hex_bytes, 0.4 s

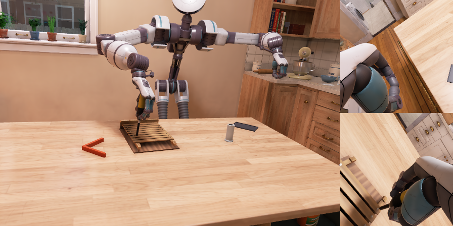R -110 378 1198, -24 97 -9, 59 7 -80, 21, tips 23 39 152, 33 79 154, 9 81 154. L 718 234 1730, 0 100 0, -29 0 96, 0, tips 24 -50 133, 28 -64 135, 9 -54 88. Base. Camera 539, 2 29 96, 100 -8 0

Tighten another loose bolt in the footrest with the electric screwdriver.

79B8208268E79F9A54F357F3802800800800800800800800800800800800800800FFF800800800800800800800800800800800800
